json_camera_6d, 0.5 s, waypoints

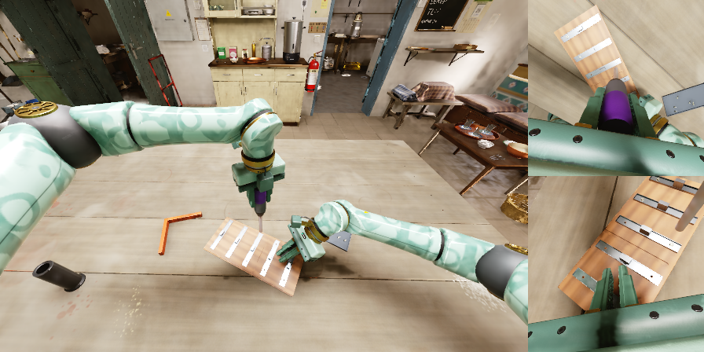R 55 243 535, -66 67 35, -33 -67 66, 10. L -11 61 462, 1 74 68, 91 -28 30, 33. Base. Camera 1340, 0 -73 -68
{"right": {"position": [0.055, 0.243, 0.535], "rotation": [-0.677, -0.322, -0.662, -0.327, -0.674, 0.663], "gripper": 0.010}, "left": {"position": [-0.011, 0.061, 0.462], "rotation": [-0.411, -0.616, 0.672, 0.912, -0.282, 0.298], "gripper": 0.033}, "base": [0.000, 0.000, 0.000]}

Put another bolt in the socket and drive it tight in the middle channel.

{"right": {"position": [0.117, 0.202, 0.555], "rotation": [-0.547, 0.298, -0.782, -0.687, -0.694, 0.216], "gripper": 0.010}, "left": {"position": [0.014, 0.051, 0.386], "rotation": [-0.410, -0.617, 0.672, 0.912, -0.281, 0.298], "gripper": 0.023}, "base": [0.000, 0.000, 0.000]}
